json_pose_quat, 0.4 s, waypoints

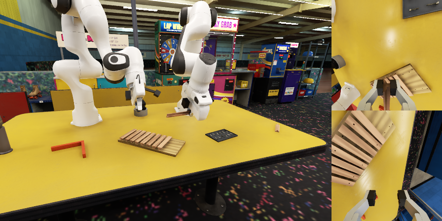R 457 -77 187, 47 0 -88, 88 1 47, 38. L 460 174 149, -41 -1 -91, 91 6 -41, 11. Camera 1155 -174 401, -91 29 -30, 30 95 1
{"right": {"position": [0.457, -0.077, 0.187], "rotation": [0.172, 0.683, 0.689, 0.171], "gripper": 0.038}, "left": {"position": [0.460, 0.174, 0.149], "rotation": [0.150, -0.670, -0.712, 0.150], "gripper": 0.011}}

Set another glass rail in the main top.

{"left": {"position": [0.478, 0.079, 0.150], "rotation": [0.169, -0.683, -0.690, 0.169], "gripper": 0.000}}
